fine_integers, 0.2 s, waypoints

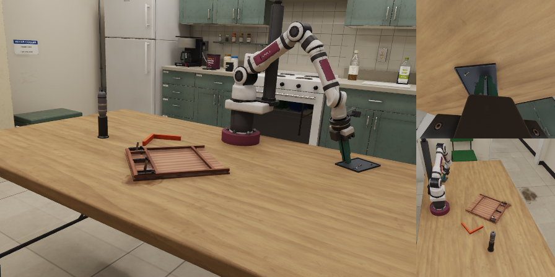R 35 459 24, -30 22 -93, -58 -81 0, 6. Camera 1334 661 406, -82 -51 -26, -54 84 5
3470,45906,2354,-28344,9101,5436,601

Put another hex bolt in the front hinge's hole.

3467,45897,1747,-28345,9100,5439,33
